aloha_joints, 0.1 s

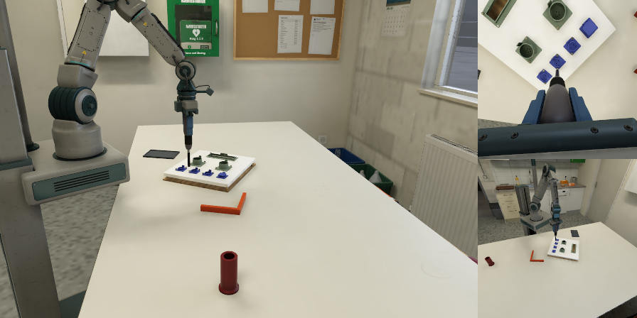R joints -34 24 -50 128 30 40 -24, 435 -62 204, 0 0 -100, -24 -97 0, 34. Torso joints 546. Base. Camera -253 -1186 569, 60 72 -34, 77 -64 2
[-0.587, 0.423, -0.879, 2.228, 0.515, 0.705, -0.412, 0.31, 0.546, 0.000, 0.000, 0.000]

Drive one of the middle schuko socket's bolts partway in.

[-0.564, 0.441, -0.852, 2.236, 0.542, 0.681, -0.434, 0.22, 0.547, 0.000, 0.000, 0.000]
